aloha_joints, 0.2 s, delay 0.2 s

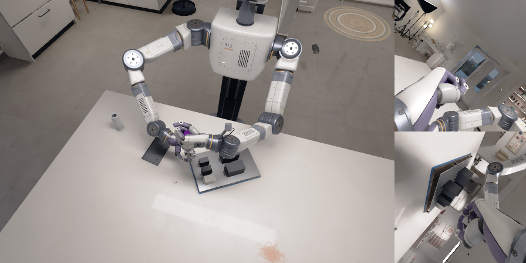R joints 83 42 -120 86 -144 -35 131, 625 -74 879, 81 57 -14, -58 81 -9, 0, tips 18 41 106, 20 53 108, 6 45 62, -10 43 56, -22 41 51. L joints 49 4 -33 73 109 -49 16, 589 -138 1093, -49 -87 2, -86 47 -19, 0, tips 37 -65 102, 20 -36 71, 5 -34 71, -9 -29 69, -21 -28 68. Torso joints 650. Base. Camera 1045 81 1784, -54 -16 -83, -30 95 2
[0.863, 0.068, -0.579, 1.283, 1.906, -0.863, 0.287, 0.00, 0.037, -0.065, 0.102, 0.020, -0.036, 0.071, 0.005, -0.034, 0.071, -0.009, -0.029, 0.069, -0.021, -0.028, 0.068, 1.455, 0.739, -2.087, 1.495, -2.519, -0.613, 2.293, 0.00, 0.018, 0.041, 0.106, 0.020, 0.053, 0.108, 0.006, 0.045, 0.062, -0.010, 0.043, 0.056, -0.022, 0.041, 0.051, 0.650, 0.000, 0.000, 0.000]

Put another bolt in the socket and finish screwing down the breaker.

[0.867, 0.071, -0.582, 1.286, 1.902, -0.862, 0.292, 0.00, 0.034, -0.070, 0.100, 0.022, -0.043, 0.055, 0.005, -0.042, 0.055, -0.011, -0.042, 0.049, -0.022, -0.040, 0.047, 1.450, 0.738, -2.087, 1.493, -2.518, -0.614, 2.288, 0.00, 0.018, 0.046, 0.103, 0.020, 0.048, 0.104, 0.007, 0.045, 0.062, -0.011, 0.043, 0.056, -0.021, 0.041, 0.051, 0.650, 0.000, 0.000, 0.000]
